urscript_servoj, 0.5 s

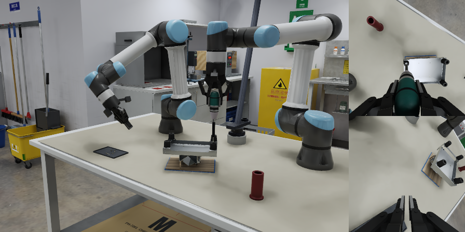R joints -20 8 113 91 66 -10, 485 -325 140, -30 55 -78, 36 82 44, 8. L joints 23 -6 102 97 90 52, 422 123 300, 0 -1 -100, 49 -87 1, 35. Camera 1437 779 503, -74 -63 -22, -65 76 0
servoj([-0.3482, 0.1431, 1.9804, 1.5825, 1.1460, -0.1755]) # right
rq_move(231) # right
servoj([0.3951, -0.0995, 1.7883, 1.6946, 1.5698, 0.9121]) # left
rq_move(151) # left

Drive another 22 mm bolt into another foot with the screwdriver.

servoj([-0.2804, 0.1856, 1.9532, 1.7134, 1.2915, -0.4026]) # right
rq_move(228) # right
servoj([0.3946, -0.1000, 1.7863, 1.6923, 1.5691, 0.9117]) # left
rq_move(180) # left
